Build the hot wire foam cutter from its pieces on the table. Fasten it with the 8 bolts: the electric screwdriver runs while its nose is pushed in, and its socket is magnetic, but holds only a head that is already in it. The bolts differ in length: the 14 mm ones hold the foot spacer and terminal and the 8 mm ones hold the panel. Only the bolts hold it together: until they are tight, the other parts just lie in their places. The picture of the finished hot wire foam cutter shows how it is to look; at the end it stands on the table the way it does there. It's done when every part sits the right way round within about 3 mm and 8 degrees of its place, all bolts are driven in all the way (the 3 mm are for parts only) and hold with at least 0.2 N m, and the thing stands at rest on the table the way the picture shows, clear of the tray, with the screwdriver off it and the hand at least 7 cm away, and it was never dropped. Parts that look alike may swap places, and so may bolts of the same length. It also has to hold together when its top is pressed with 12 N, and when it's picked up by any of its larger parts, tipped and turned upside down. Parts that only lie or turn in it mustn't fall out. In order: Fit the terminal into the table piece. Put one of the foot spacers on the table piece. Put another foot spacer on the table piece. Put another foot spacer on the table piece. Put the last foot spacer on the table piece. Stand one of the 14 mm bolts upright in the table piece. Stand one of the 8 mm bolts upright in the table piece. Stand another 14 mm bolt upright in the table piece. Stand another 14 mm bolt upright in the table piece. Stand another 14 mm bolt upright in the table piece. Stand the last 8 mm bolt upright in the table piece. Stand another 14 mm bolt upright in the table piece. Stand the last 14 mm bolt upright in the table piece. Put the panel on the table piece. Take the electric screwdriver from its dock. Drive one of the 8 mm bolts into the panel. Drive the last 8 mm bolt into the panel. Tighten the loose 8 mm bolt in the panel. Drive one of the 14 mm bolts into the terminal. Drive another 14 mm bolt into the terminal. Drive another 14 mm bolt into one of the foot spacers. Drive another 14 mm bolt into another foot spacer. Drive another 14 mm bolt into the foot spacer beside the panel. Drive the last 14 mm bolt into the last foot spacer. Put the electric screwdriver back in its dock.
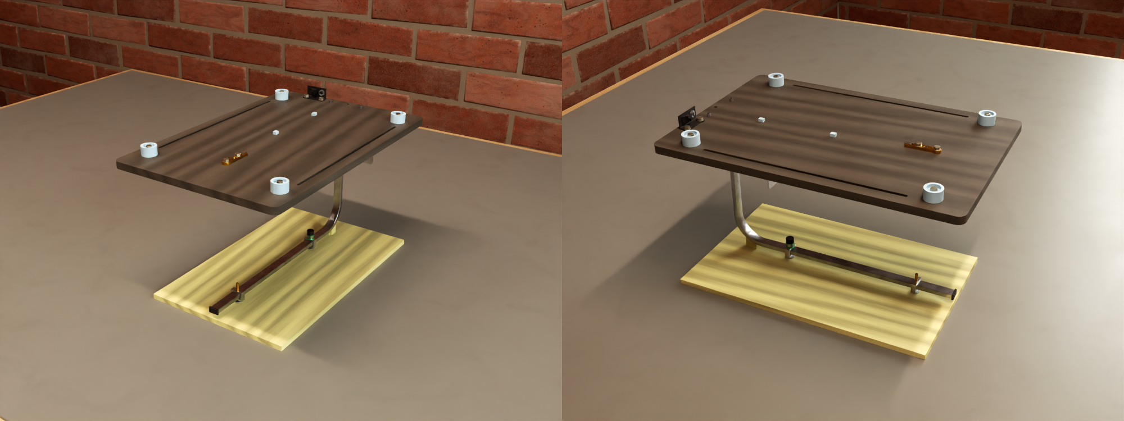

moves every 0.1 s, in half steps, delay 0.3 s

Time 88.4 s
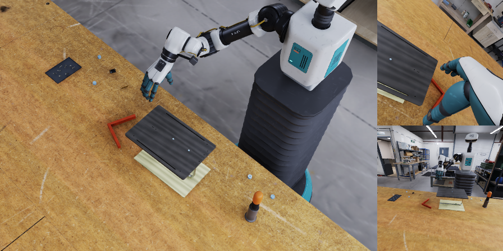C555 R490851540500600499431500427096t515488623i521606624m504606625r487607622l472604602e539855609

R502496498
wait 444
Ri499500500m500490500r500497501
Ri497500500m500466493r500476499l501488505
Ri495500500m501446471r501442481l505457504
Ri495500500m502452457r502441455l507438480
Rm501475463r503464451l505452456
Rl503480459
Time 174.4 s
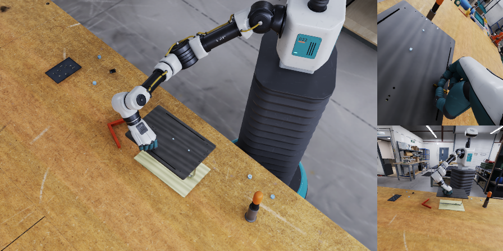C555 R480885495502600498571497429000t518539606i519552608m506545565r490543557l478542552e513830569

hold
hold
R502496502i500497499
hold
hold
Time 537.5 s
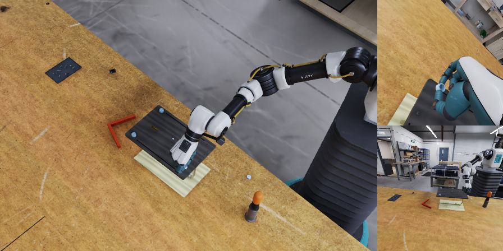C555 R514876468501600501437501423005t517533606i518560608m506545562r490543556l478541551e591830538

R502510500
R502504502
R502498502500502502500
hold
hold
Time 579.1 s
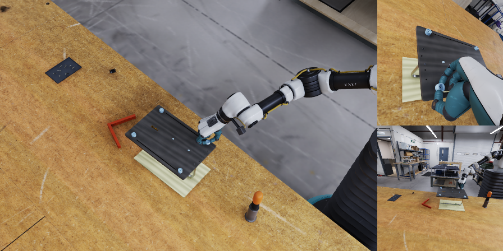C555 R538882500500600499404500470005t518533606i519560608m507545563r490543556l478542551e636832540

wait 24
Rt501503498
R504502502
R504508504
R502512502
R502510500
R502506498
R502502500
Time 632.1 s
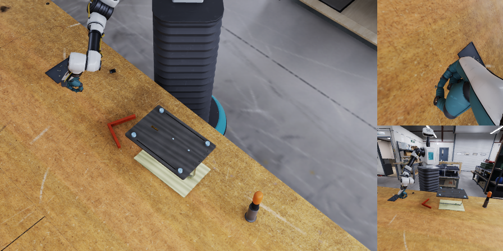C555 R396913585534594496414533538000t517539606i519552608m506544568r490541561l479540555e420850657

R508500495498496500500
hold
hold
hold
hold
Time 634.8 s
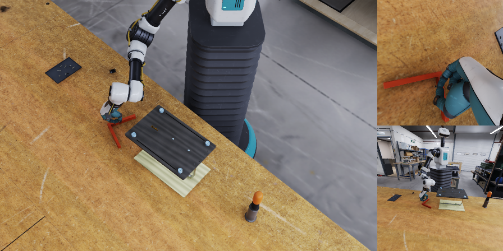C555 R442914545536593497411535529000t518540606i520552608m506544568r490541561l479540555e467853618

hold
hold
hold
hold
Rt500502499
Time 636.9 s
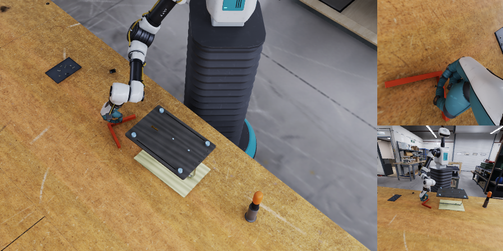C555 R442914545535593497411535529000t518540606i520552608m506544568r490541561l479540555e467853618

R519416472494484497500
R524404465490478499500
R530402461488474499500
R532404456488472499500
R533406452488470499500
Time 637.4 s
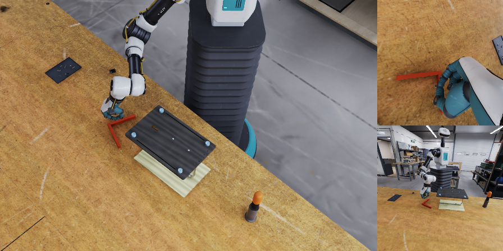C555 R445901541537593497409536520000t518540606i520552608m506544568r490541561l479540555e463850618

R535414450486468499500
R535420448484466502500
R537428448484466504500
R539438448485466506500
R541452447485468506500
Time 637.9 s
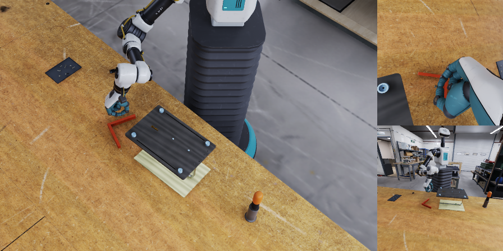C555 R453878529537593495407537492000t518540606i520552608m506544568r490541561l479540555e459845613

R540462445483468508500
R540474445483468510500
R543486447483468510500
R543498449483468512500
R543508447481468514500
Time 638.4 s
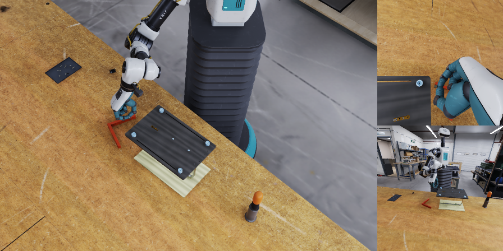C555 R462865516534594493413528460000t518540606i520552608m506544568r490541561l479540555e467849603

R543520447481470514500
R541532449482472516500
R535544454484474516500
R530552461485478514500
R521550474489486509500i500498499
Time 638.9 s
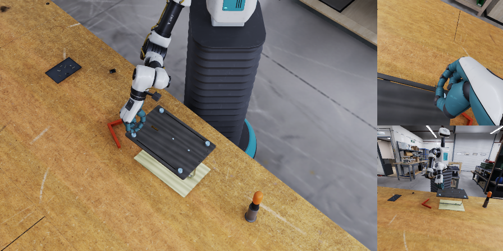C555 R471868502526596487425511435000t518540606i520552608m506544568r490541561l479540555e482855596

R516540484493492507500
R509530493
R506524497496498502500
R504514502
R504506502
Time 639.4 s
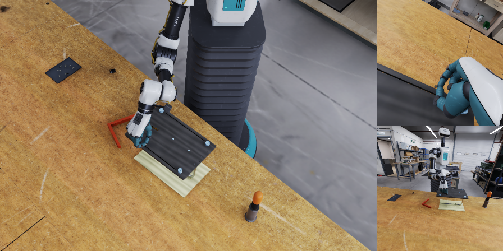C555 R477879494519596481435498424000t518540606i519553608m506544568r490541561l479540555e493860597

hold
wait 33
R504496504
R507496505
R509498505
R506500503
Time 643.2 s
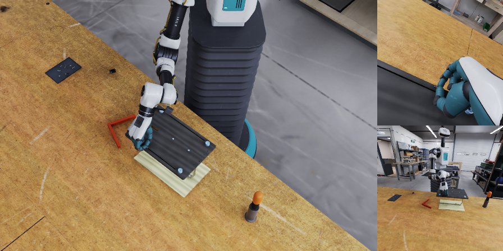C555 R477882493519596480435497424000t518540606i519553608m506544568r490541561l479540555e495861598

R506504503
R504508502
R502508502
R502504502
hold
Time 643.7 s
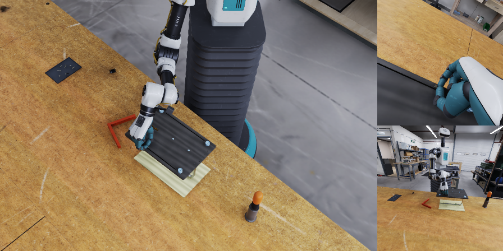C555 R478883494518596480435497424000t518540606i519553608m506544568r490541561l479540555e496861599

hold
R502496500
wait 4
R502498502
hold
R502500502
R502500502
R502500502
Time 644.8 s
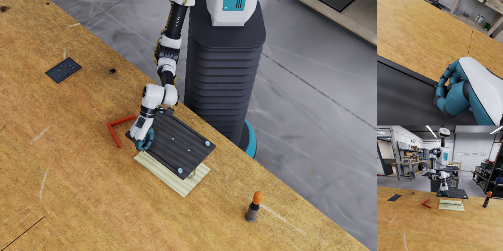C555 R478885494519596480435497424000t518540606i519553608m506544568r490541561l479540555e496862599

R502500502
R502500502502500500500
R502496502500500500500
hold
hold
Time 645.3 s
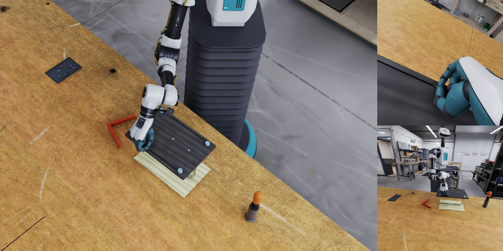C555 R478885494518596480435497424000t518540606i519553608m506544568r490541561l479540555e496862599

hold
hold
hold
hold
hold
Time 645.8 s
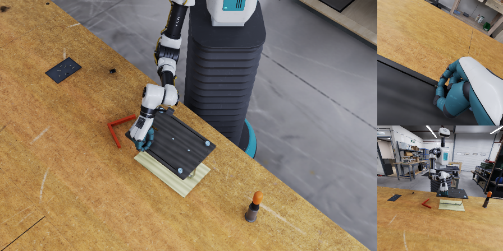C555 R478885494519596480435497424000t518540606i519553608m506544568r490541561l479540555e496862599

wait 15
R502496500502500500500
hold
hold
hold
hold
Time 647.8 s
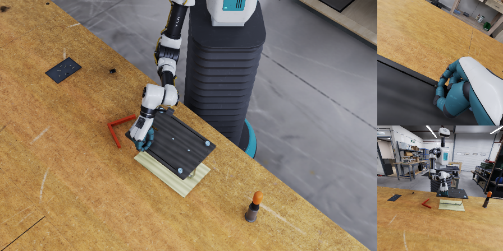C555 R478885494519596481435498424000t518540606i519553608m506544568r490541561l479540555e496862599

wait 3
Rt500501500i500499500
Rt500499500i500501500
Rt500496500i500504500
Rt500494501i500505500
Rt500496500i499505500m500500502r500500502l500500502
Rm500500504
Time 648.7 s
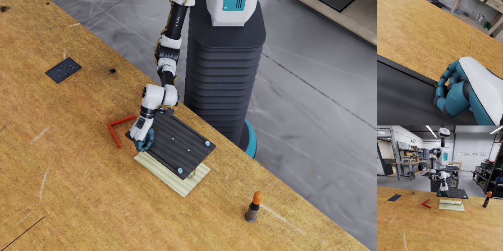C555 R479885494519596481435498424000t518539606i519553608m506544568r490541561l479540555e496862598

Rr500500502
Rr500500502l500500502
R502492502m500500502r500499503l500499502
R502488502l500499502
R502480502
R500472502m500500501
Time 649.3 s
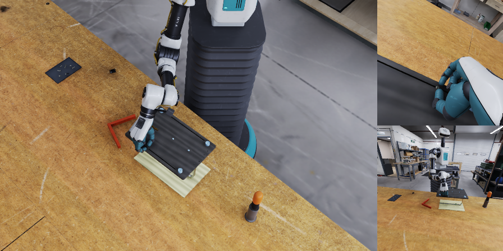C555 R479885494519596481435498424002t518535606i518559608m506544572r490541563l479540557e496862598

R494462505
R491462509
R495474509
R498488504
hold
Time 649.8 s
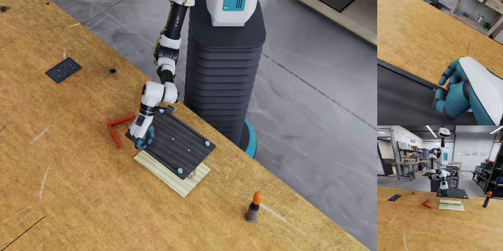C555 R478880494519596481435498424002t518535606i518559608m506543574r490540566l479539559e495861598

hold
hold
hold
hold
hold
hold
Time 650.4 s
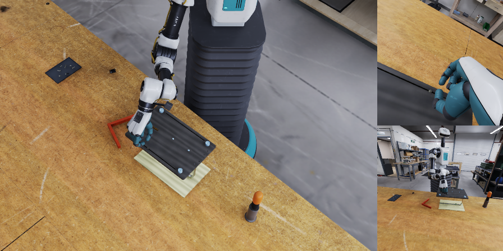C555 R477877495519596481435498424002t518535606i518559608m506543574r490540566l479539559e493860597

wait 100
R502494502
R494482503t500502499i500497499m500500499r500500499
R482468502500504500500t501505498i501495498m500500497r500500497l501501498
R452468507502510502500t500501500i500499500m500500501r500500501l500500501
R425476516504514504500i500502501m500500502l500500501
R404486522506518503500r500500502
R400488527508520501500
R400490529508524499500
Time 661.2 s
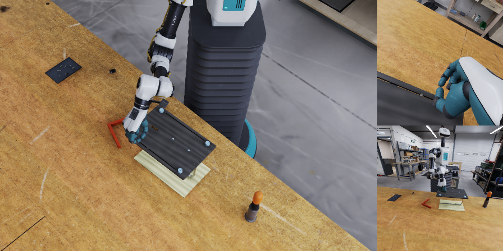C555 R470873496517597481432498427000t518537605i519556607m506543573r490540565l479539559e489859597

R403492532508526499500
R408502540510528497500
R410508546510530497500
R415518553512534495500
R424524558511534493500
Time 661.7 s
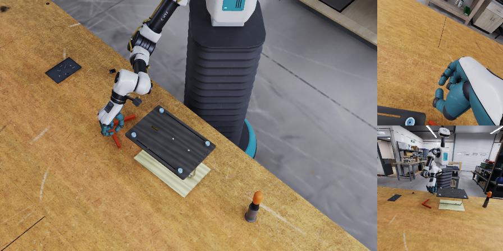C555 R445871503514598485419503442000t518536606i519558608m506543575r490540566l479539560e470850600

R430532562513536493500
R434538563513536493500
R441542567513536493500
R449542568511534493500
R455542573513534493500
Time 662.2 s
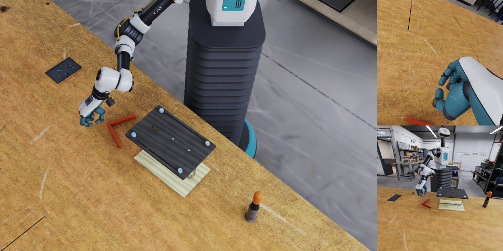C555 R425878517517598491406513468000t518536606i519558608m506543575r490540566l479539560e456841608

R460544579513536493500
R462544582515536494500
R465546588516534496500
R471544592518534496500
R476540595518534498500
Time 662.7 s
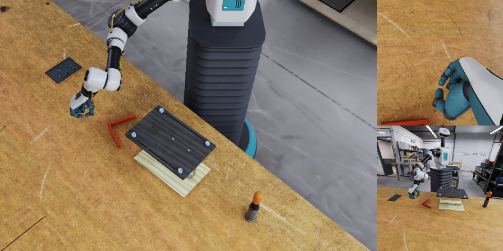C555 R412890535522597495402522500000t518536606i519558608m506543575r490540566l479539560e450835616

R482536594518532498500
R484534596520532500500
R488532600522530500500
R493530601522528502500
R497524605524528503500
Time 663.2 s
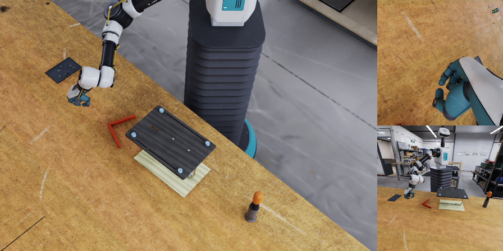C555 R406901559524597503408522532000t518536606i519558608m506543575r490540566l479539560e445830624

R499520605526526503500
R503512604526524503500
R507506602528522503500
R509500588526518503500
R509496569520514502500
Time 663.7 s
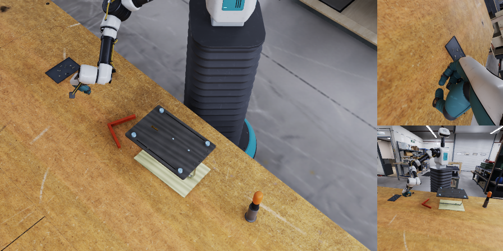C555 R404909585525595517418512557000t518536606i519558608m506543575r490540566l479539560e443827631

R507492552516510502500
R504490538512508503500
R504492522508504501500
R503494510
hold
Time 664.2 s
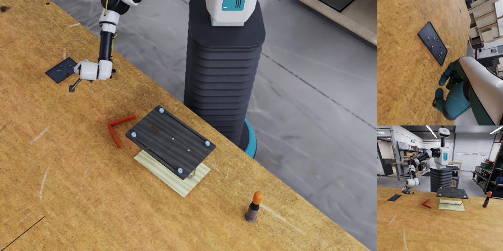C555 R405909604526592530427498568000t518536606i519558608m506543575r490540566l479539560e442823636

hold
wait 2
B498499500
B492495500
B485489500
B479485500
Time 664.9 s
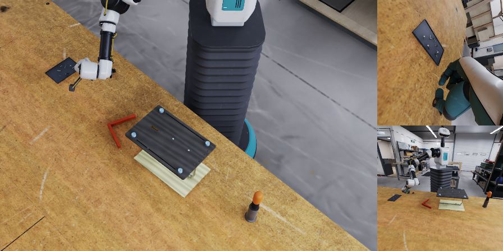C555 R405909606526591532428496569000t518536606i519558608m506543575r490540566l479539560e442822636

B476483500
B478484500
B483488500
hold
hold
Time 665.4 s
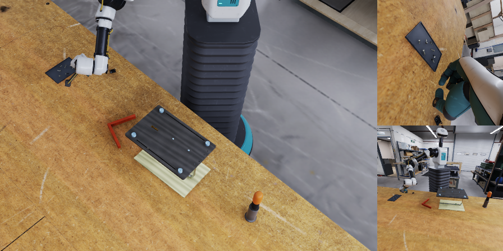C555 R399909614526591532428496569000t518536606i519558608m506543575r490540566l479539560e436823644

hold
hold
hold
hold
hold
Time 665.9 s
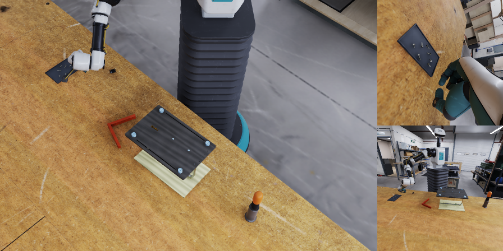C555 R397909618526591532427496569000t518536606i519558608m506543575r490540566l479539560e432822648

hold
hold
hold
hold
hold
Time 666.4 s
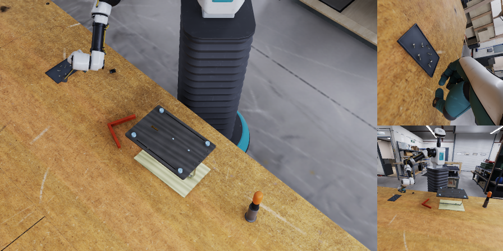C555 R396909618526591532428497569000t518536606i519558608m506543575r490540566l479539560e432822648

hold
hold
hold
hold
hold
hold
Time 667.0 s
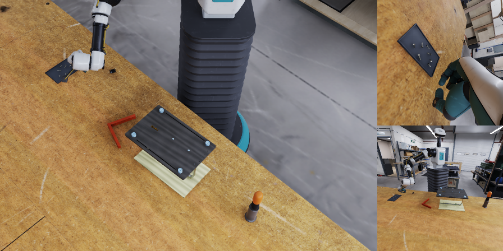C555 R396909618526591532428496569000t518536606i519558608m506543575r490540566l479539560e432822648

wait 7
R497498506498504502500
R481506526495516507500
R465512546491526511500
R457514553488532515500
R457512551486532518500
R459510549488532517500
R460508544488530517500
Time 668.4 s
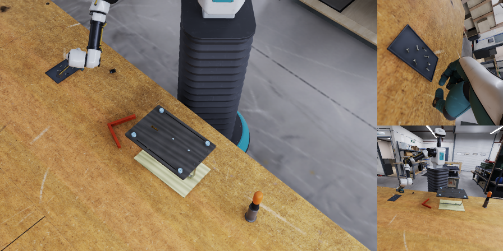C555 R391912624525594525437496577000t518536606i519558608m506543575r490540566l479539560e431820649

R468510540490526515500
R473510533492520515500
R484512522493514511500
R491510513497508506500
R499512506
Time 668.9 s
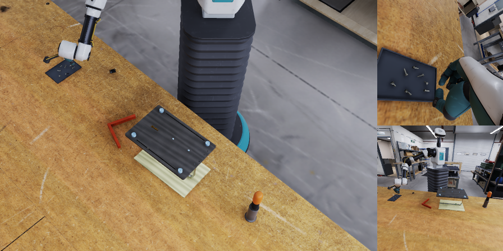C555 R380916635516598509459498591000t518536606i519558608m506543575r490540566l479539560e430816651

R502510504
hold
R504498500
hold
hold
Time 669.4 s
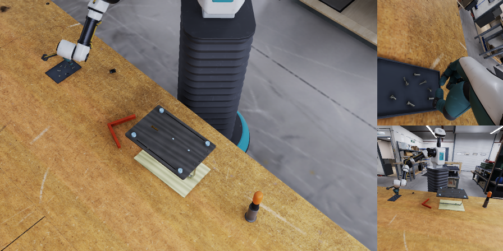C555 R378920637513599507464498593000t518536606i519558608m506543575r490540566l479539560e433822652

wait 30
R502496500500502502500
R498506500500504502500
R496516500500506500500
R498522498498506500500
R500520498500504500500
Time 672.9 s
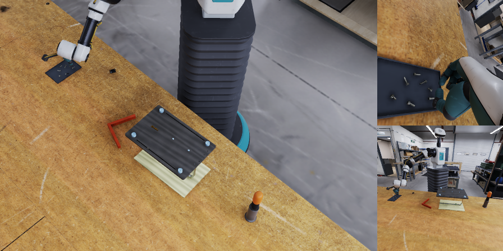C555 R378920637512599507464498593000t518536606i519558608m506543575r490540566l479539560e433823652

R502516498500502502500
R504510500
R504506502
R504502502500500500500
hold
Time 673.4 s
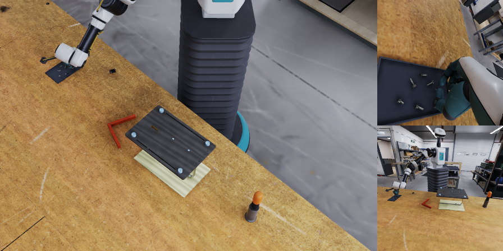C555 R376926637513599506468499595000t518536606i519558608m506543575r490540566l479539560e438833646

hold
hold
hold
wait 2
R504496500
hold
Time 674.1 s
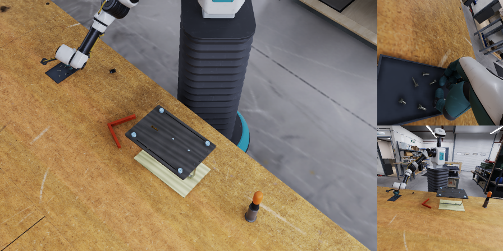C555 R376928637512599505468499595000t518536606i519558608m506543575r490540566l479539560e440835645

hold
R504498500
Ri499500500
R504494500
hold
hold
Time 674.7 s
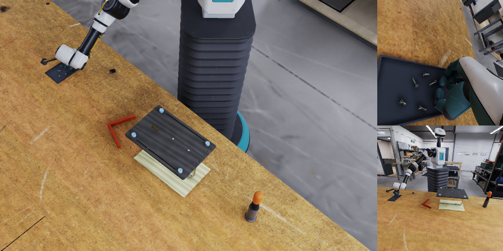C555 R376928638512599506468498595000t518536606i519558607m506543575r490540566l479539560e440836644

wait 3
Rt500501500i500498500
Rt500504500i501495500
hold
Rt500504500i501495500
Rt500503500i500497500
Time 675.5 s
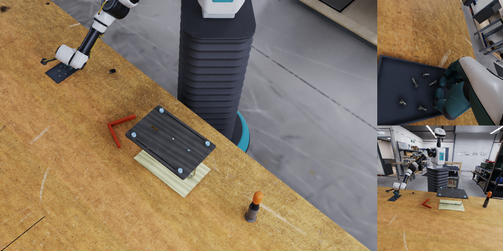C555 R376928638512599506468499595000t518536606i518557608m506543575r490540566l479539560e440835644

Rt500499500i499500500
R506496497t500501498i500498498m500500498r500501498l500500499
Rm500500497r500500497l500500497
Rt500502499m500500497r500500497
Rm500500497r500500497l500500497
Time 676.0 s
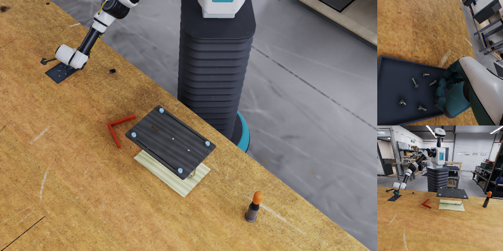C555 R376928638512599506468499595000t518539607i519553608m506543574r490540566l479539560e440835644

Ri500498500m500500497l500501498
Rr500501498
Rm500500498
hold
hold
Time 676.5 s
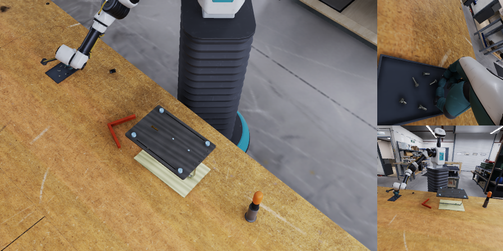C555 R376928637512599506468499595000t517539606i519552607m507544570r490540562l478540555e440836644

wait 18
R499488492498498502500
R487474475497494506500
R473464453493488511500m500500501
R460464430490484515500
R457468416488480519500r500500501
